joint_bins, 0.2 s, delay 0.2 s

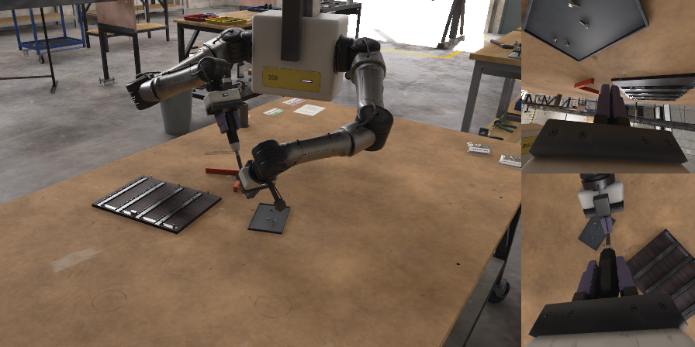R joints 66 35 -61 122 63 -81 28, 486 -54 240, 38 45 -81, 77 -64 0, 27. L joints 69 19 -77 66 107 -84 92, 564 37 90, -39 -46 -80, 76 -65 0, 2. Torso joints 282. Base. Camera 1660 472 705, -85 -31 -43, -35 94 2

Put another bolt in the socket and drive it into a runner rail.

128 128 128 128 128 128 128 0 128 128 128 128 128 128 128 0 128 128 128 128
